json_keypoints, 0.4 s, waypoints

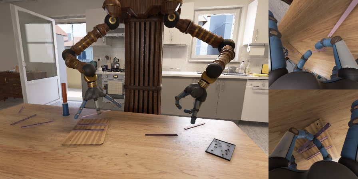R 503 -182 59, -6 17 -98, 87 49 3, 6, tips 0 -12 163, 140 0 162, 0 13 163, -142 0 161. L 460 332 109, -2 -53 -85, -29 82 -50, 22, tips 0 21 163, 143 0 160, 0 -21 162, -146 0 158. Base. Camera 1362 241 408, -96 -21 -20, -22 98 1
{"right": {"points": [510.7, -202.4, 177.4, 491.9, -188.6, 58.9, 514.3, -176.0, 59.6], "thumb": [0.0, -12.2, 163.0], "index": [140.2, -0.1, 162.1], "middle": [0.0, 13.0, 162.9], "ring": [-142.0, -0.1, 161.2]}, "left": {"points": [463.2, 395.0, 210.9, 454.4, 348.7, 98.5, 466.4, 314.5, 119.5], "thumb": [0.0, 20.8, 162.5], "index": [142.9, 0.0, 160.4], "middle": [-0.1, -20.6, 162.4], "ring": [-145.7, 0.2, 157.8]}, "base": [0.0, 0.0, 0.000]}

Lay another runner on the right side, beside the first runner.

{"right": {"points": [511.8, -202.2, 160.0, 489.9, -205.5, 41.4, 514.3, -197.9, 39.4], "thumb": [0.0, -12.3, 162.0], "index": [142.7, -0.1, 160.2], "middle": [0.0, 13.1, 162.0], "ring": [-143.4, -0.1, 159.6]}, "left": {"points": [453.8, 416.5, 205.1, 450.1, 386.0, 87.2, 451.1, 348.1, 104.4], "thumb": [0.0, 20.6, 162.6], "index": [145.7, 0.0, 158.1], "middle": [-0.1, -20.5, 162.5], "ring": [-145.7, 0.2, 157.9]}, "base": [-0.3, -0.4, 0.000]}
